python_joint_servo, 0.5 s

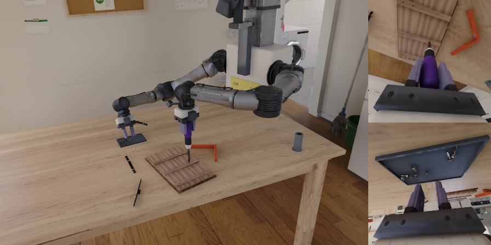R joints 52 35 -39 62 79 -86 111, 644 -309 46, 8 49 -87, -99 17 0, 28. L joints 92 27 -90 94 92 -91 -22, 545 88 201, 0 0 -100, -100 -2 0, 34. Torso joints 418. Base. Camera 1201 984 763, -52 -73 -43, -80 60 -4
right.servo_j([0.910, 0.611, -0.684, 1.086, 1.376, -1.494, 1.939])
right.gripper.move(0.028)
left.servo_j([1.607, 0.468, -1.570, 1.632, 1.611, -1.585, -0.383])
left.gripper.move(0.034)
torso.move(0.418)
base.move(0.000, 0.000, 0.000)

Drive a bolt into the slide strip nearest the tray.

right.servo_j([0.908, 0.608, -0.684, 1.081, 1.375, -1.489, 1.935])
left.servo_j([1.597, 0.470, -1.578, 1.633, 1.602, -1.576, -0.385])
left.gripper.move(0.001)
torso.move(0.421)
